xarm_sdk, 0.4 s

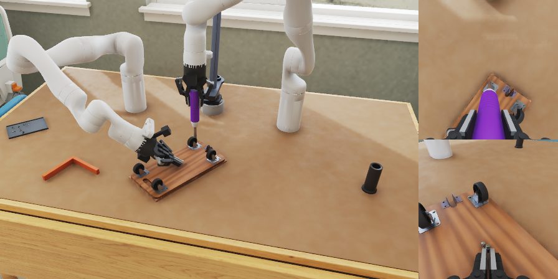R 430 -37 40, -27 72 -64, 94 35 0, 2. L 280 -4 199, 1 -2 -100, 0 100 -2, 36. Camera 1430 303 868, -80 -18 -57, -22 98 0
right.set_servo_cartesian([429.7, -37.3, 39.7, 179.7, -50.4, 110.5])
right.set_gripper_position(18)
left.set_servo_cartesian([279.9, -4.3, 198.9, -178.9, 0.8, -179.9])
left.set_gripper_position(359)

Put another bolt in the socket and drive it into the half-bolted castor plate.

right.set_servo_cartesian([429.7, -37.3, 34.9, 179.8, -50.1, 110.3])
right.set_gripper_position(0)
left.set_servo_cartesian([278.6, -1.5, 192.8, -179.1, 0.2, -179.9])
left.set_gripper_position(266)
